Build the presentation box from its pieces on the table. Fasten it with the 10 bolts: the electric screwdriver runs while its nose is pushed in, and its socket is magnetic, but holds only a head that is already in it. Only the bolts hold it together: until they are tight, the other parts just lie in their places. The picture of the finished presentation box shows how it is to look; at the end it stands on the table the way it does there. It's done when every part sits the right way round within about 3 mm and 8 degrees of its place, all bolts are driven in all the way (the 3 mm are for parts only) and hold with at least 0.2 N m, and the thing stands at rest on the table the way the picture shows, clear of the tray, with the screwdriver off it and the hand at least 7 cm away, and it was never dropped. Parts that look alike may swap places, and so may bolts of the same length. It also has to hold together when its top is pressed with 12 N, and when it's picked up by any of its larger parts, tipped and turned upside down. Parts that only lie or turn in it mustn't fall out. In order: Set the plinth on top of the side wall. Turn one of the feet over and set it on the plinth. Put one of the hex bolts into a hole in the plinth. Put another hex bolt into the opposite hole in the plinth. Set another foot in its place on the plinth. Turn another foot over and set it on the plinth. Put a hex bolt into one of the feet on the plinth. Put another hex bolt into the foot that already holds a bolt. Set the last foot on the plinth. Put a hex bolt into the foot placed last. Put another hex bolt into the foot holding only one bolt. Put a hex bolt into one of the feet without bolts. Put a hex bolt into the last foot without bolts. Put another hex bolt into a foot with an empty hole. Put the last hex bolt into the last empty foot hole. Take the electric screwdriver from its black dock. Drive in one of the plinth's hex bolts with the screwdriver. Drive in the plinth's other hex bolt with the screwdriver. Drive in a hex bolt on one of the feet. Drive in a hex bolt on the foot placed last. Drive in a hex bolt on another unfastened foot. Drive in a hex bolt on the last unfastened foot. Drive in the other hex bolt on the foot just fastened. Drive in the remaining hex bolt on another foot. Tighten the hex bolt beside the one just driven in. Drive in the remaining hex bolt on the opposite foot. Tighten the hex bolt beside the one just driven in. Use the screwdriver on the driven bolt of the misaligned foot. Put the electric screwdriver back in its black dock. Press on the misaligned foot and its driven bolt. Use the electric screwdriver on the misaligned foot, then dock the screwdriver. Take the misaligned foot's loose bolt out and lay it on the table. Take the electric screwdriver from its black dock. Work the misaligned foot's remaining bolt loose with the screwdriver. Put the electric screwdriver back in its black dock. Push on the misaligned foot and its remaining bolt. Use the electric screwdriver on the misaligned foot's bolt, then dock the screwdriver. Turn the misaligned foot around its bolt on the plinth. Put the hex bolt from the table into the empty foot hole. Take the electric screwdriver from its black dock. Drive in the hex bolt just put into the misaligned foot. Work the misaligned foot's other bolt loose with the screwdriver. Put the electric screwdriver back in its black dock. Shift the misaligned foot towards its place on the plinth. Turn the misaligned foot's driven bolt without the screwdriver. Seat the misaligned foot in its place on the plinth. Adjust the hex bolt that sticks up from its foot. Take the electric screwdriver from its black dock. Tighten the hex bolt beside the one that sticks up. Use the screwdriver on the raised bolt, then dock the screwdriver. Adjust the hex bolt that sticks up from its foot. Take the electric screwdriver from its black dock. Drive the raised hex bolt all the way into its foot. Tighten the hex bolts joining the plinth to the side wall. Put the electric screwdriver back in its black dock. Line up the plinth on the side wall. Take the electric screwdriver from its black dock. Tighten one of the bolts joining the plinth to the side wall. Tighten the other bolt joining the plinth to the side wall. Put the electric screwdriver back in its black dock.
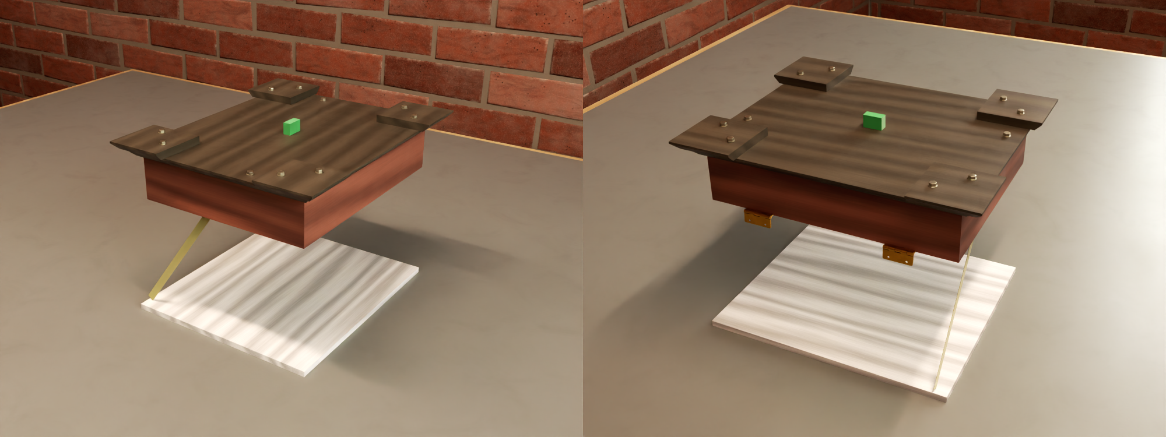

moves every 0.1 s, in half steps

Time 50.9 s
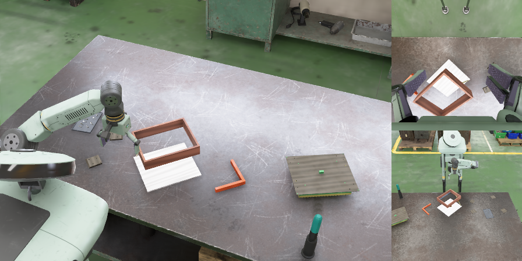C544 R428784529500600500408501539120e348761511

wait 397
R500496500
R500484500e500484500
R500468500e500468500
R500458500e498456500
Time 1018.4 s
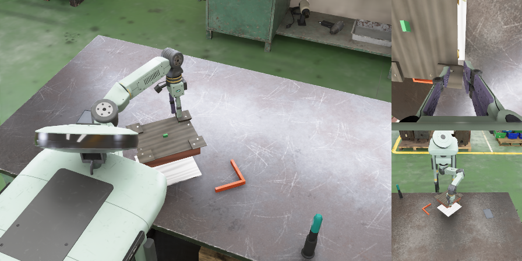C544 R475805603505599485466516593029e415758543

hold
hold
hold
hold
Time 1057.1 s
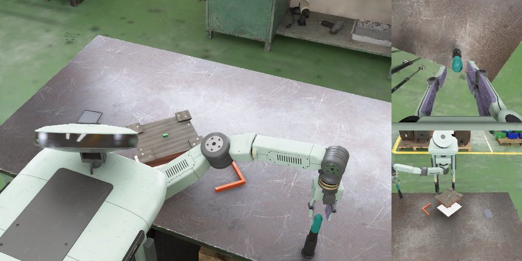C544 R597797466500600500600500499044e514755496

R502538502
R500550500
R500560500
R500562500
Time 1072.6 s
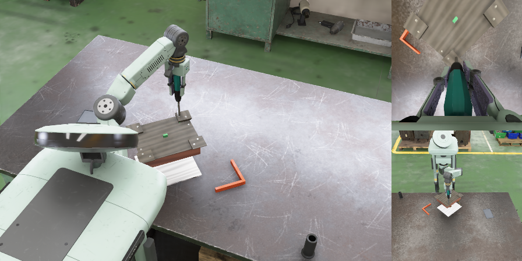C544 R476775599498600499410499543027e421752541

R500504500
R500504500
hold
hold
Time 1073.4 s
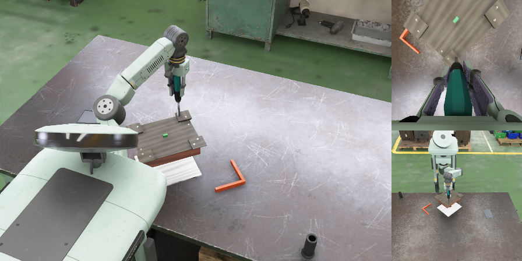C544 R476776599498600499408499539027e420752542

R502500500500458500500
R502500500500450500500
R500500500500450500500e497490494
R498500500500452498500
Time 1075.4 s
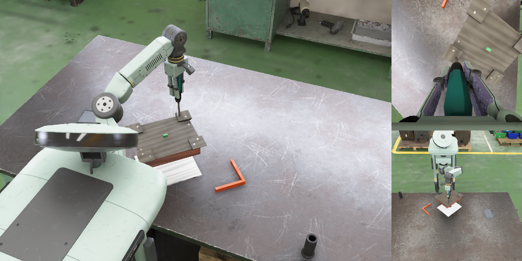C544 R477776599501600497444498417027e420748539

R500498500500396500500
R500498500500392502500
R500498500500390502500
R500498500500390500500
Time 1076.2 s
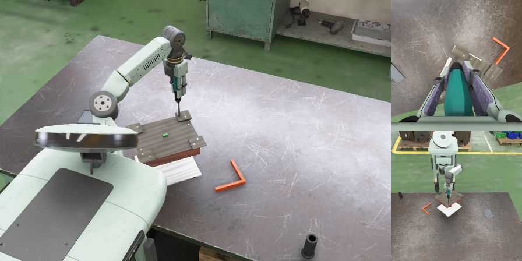C544 R477776600502600500581498442027e418743536

R500498498500388500500
R498498500500390500500e500498498
R500498500498392500500e500506502
R500498500498390500500
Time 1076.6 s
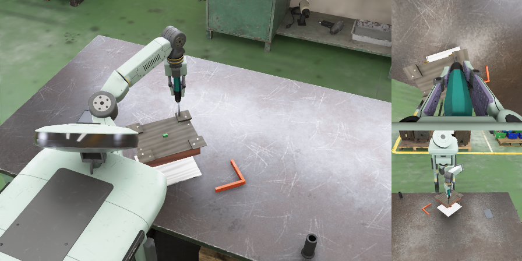C544 R477776600501600501599499517027e417743536

R500498498500390500500e502496498
R500498498500390500500e500504500
R500498498500392500500
R500498498500392500500e506496497
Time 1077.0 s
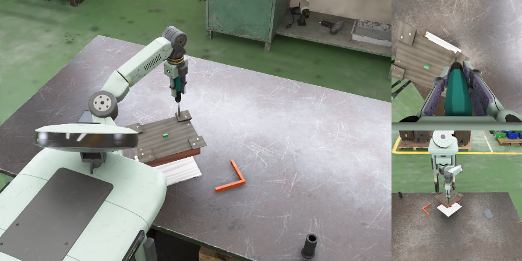C544 R476776600500600502559499581027e417743536

R500498498500390500500e504504501
R500498500500390500500
R500498500498390500500
R502498498500398500500
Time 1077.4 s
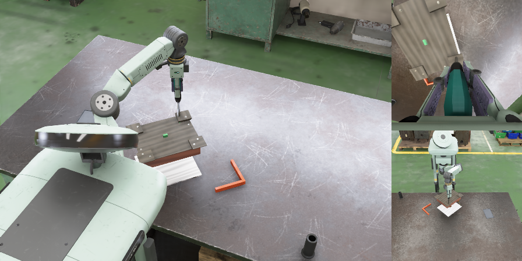C544 R476776600498600501485499599027e419742536

R502498498500432500500
R500498500500472500500
hold
hold
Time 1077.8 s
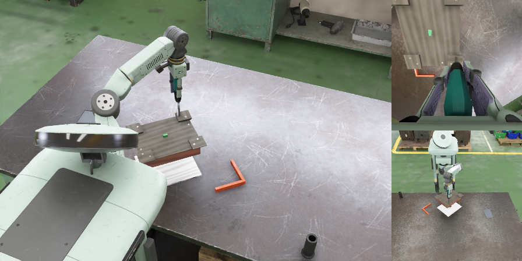C544 R476776599498600500465499593027e420741535

hold
hold
hold
hold
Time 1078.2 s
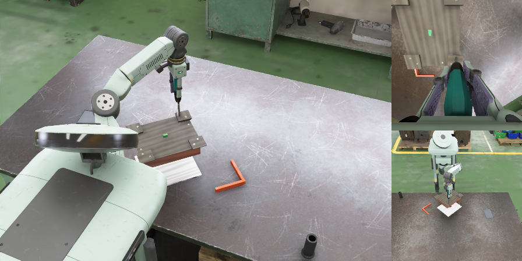C544 R476776599498600500465499594027e420741535

hold
hold
hold
hold
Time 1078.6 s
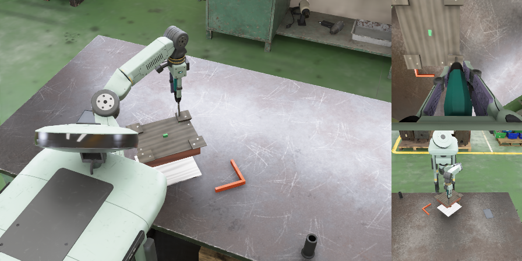C544 R476776599498600500465499594027e420741535

hold
hold
hold
hold
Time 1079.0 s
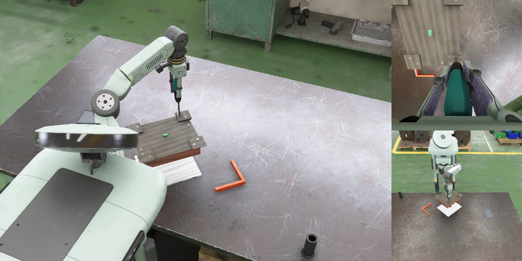C544 R476776599498600500465499594027e420741535

hold
hold
hold
hold
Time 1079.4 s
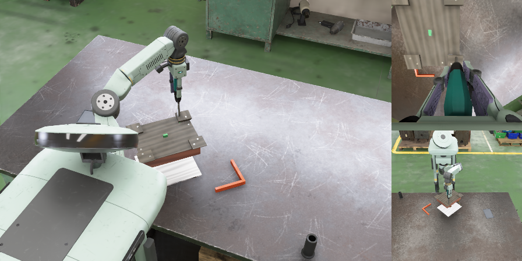C544 R476776599498600500465499594027e420741535

hold
hold
hold
hold
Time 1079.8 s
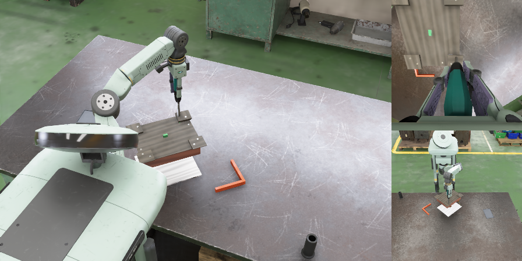C544 R476776599498600500465499594027e420741535

hold
hold
hold
hold
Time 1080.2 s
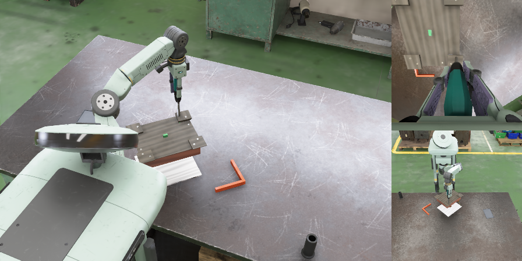C544 R476776599498600500465499594027e420741535

hold
hold
hold
hold
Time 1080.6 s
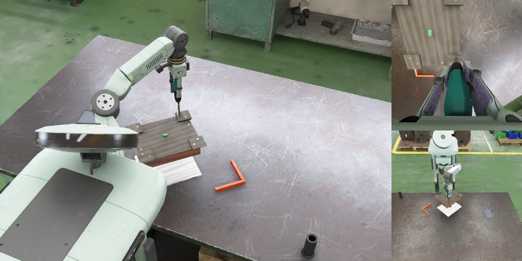C544 R476776599498600500465499594027e420741535

hold
hold
hold
hold
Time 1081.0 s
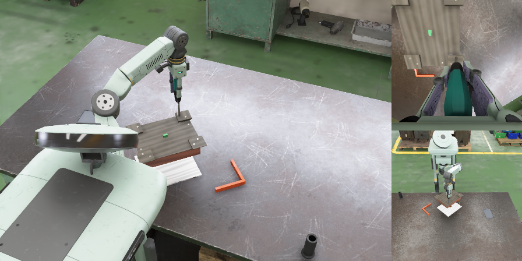C544 R476776599498600500465499594027e420741535

hold
hold
hold
hold
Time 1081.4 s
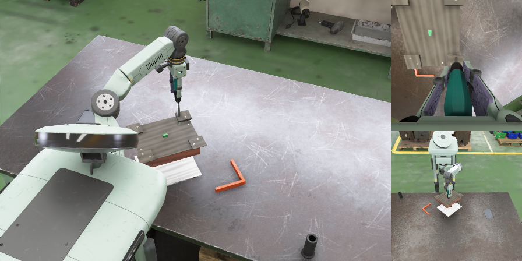C544 R476776599498600500465499594027e420741535

hold
hold
hold
hold
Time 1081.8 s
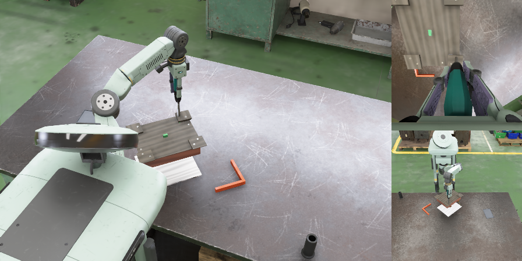C544 R476776599498600500465499594027e420741535

hold
hold
hold
hold
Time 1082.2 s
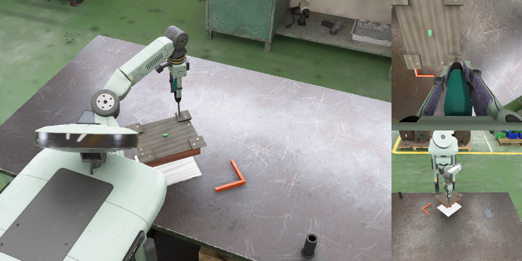C544 R476776599498600500465499594027e420741535

hold
hold
hold
hold
hold
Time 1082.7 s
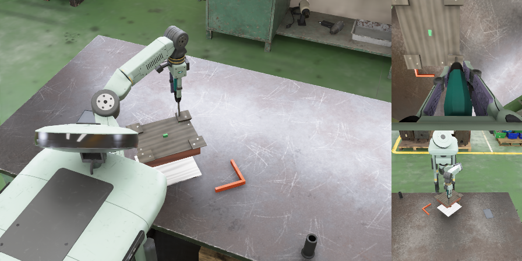C544 R476776599498600500465499594027e420741535

hold
hold
hold
hold
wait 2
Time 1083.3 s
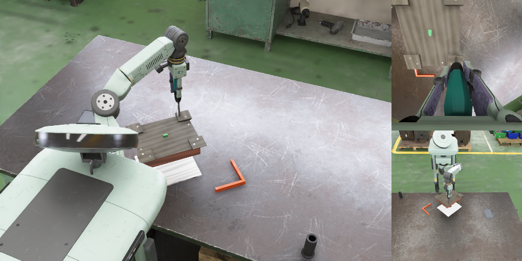C544 R476776599498600500465499594027e420741535

hold
hold
hold
hold
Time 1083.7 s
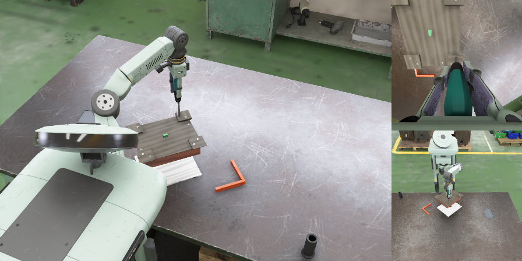C544 R476776599498600500465499594027e420741535

R500498500502508500500
R500498500502544500500
R500498500500580500500
R500498502500600500500
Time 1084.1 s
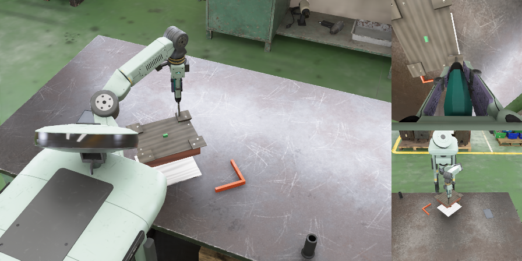C544 R476776599498600501493499600027e419742535

R500498500500592498500
R500498500500560498500
hold
hold
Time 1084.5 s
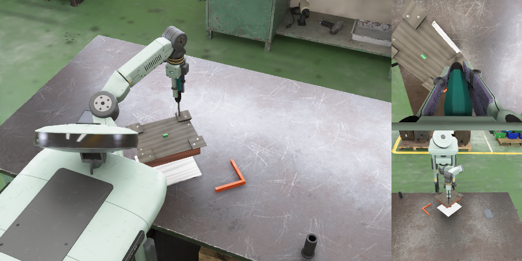C544 R476776600499600501536499593027e418744536

hold
hold
hold
hold
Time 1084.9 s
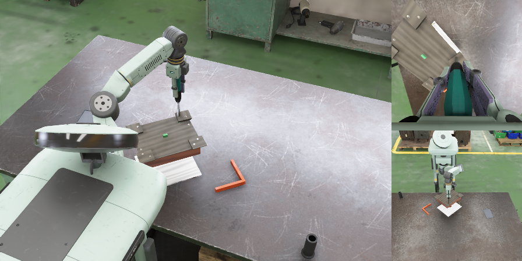C544 R476776600499600502536499593027e418744536

hold
hold
hold
hold
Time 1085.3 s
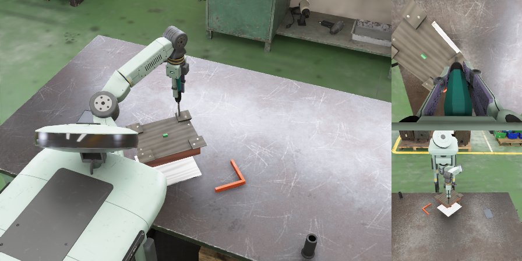C544 R476776600499600502536499593027e418744536

hold
hold
hold
hold
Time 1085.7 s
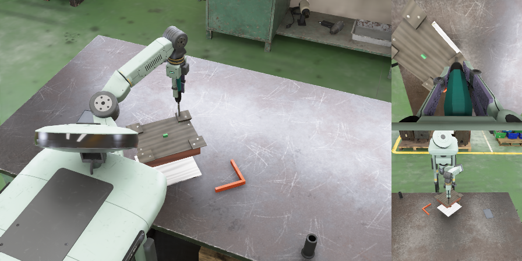C544 R476776600499600502536499593027e418744536

hold
hold
hold
hold
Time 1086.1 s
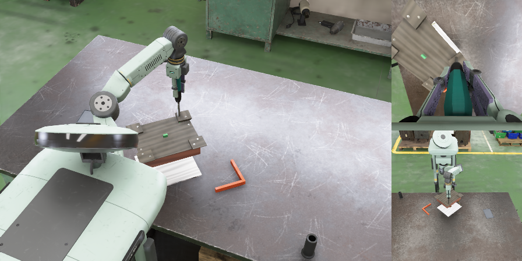C544 R476776600499600502536499593027e418744536

hold
hold
R500494498
R500492498
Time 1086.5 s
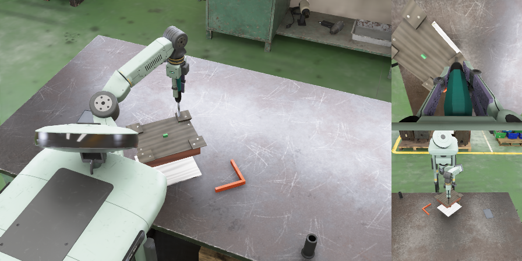C544 R476775600499600502536499593027e418744536

R500490498
R502490500
R502494500
R500496500
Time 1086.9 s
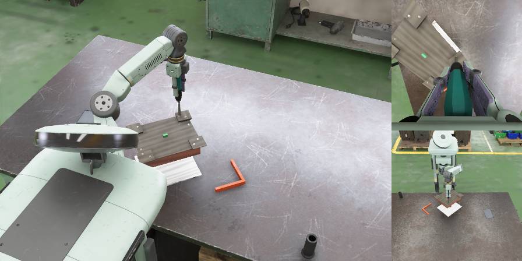C544 R477774599500600501536499593027e419743536

hold
hold
hold
hold
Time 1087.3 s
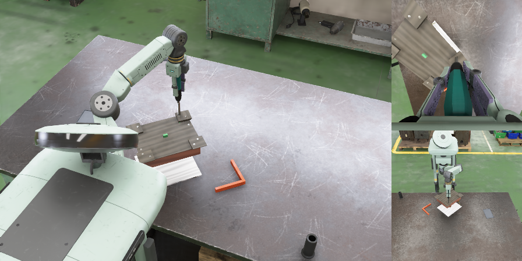C544 R476774599500600501536499593027e419743536

hold
hold
hold
hold
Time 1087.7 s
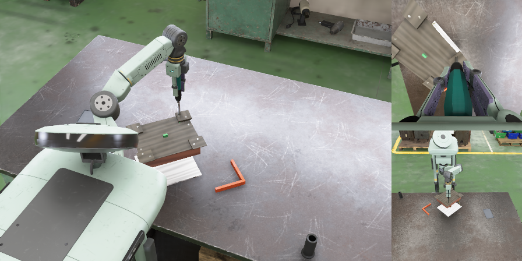C544 R476774599500600501536499593027e418743536

R500494500
R500492500
R502490500
R506490499
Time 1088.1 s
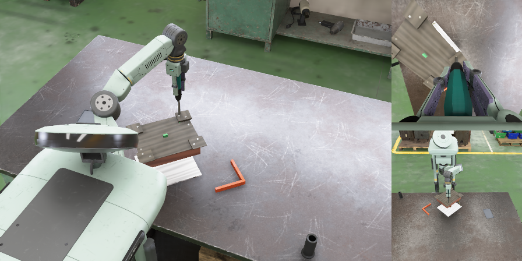C544 R477773600500600501536499593027e419743536

R508492501498500498500
R508496501496500499500
hold
R502498500
